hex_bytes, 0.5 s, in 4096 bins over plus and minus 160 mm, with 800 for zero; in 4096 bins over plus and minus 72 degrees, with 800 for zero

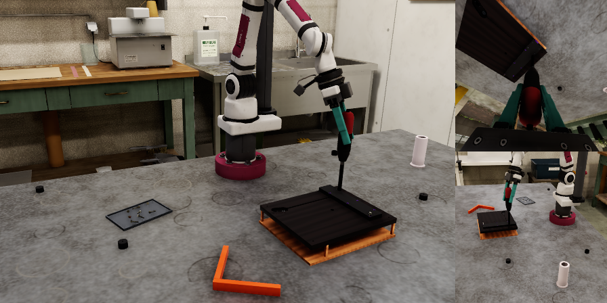R 305 326 1007, 34 93 -16, 43 0 90, 34. Camera 537, 0 34 94, 100 0 0

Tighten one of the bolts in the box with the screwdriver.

8037FC80C800800800FF3
